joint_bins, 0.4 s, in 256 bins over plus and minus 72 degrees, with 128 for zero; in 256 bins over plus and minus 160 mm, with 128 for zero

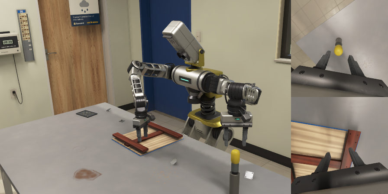R joints 106 -2 -125 79 -63 60 -51, 443 38 830, -1 1 -100, 87 49 0, 58. L joints 105 77 -83 52 -101 109 26, 367 649 1009, 0 0 -100, 80 -60 0, 56. Torso joints 348. Base. Camera 1185 1409 1529, -47 -83 -29, -86 50 -5

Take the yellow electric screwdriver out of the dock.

128 128 128 128 128 128 128 134 113 134 125 135 137 113 131 130 128 128 128 128
